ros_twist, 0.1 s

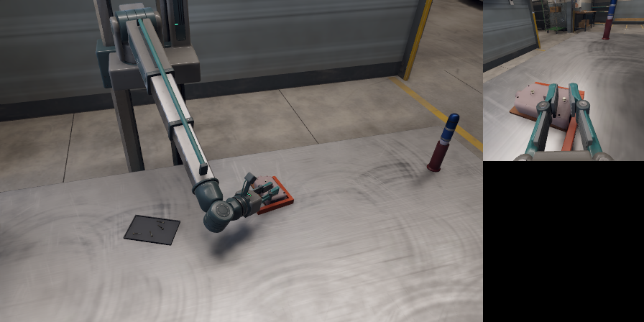R 730 337 74, -49 86 -16, 87 49 0, 16. Base. Camera 1572 5 888, -76 21 -62, 26 97 1

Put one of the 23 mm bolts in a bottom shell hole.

twist: {linear: {x: 0.007, y: -0.107, z: 0.047}, angular: {x: -0.45, y: -0.26, z: -0.55}}
gripper: {position: 0.020}
cmd_vel: {linear: {x: 0.000, y: 0.000}, angular: {z: 0.00}}
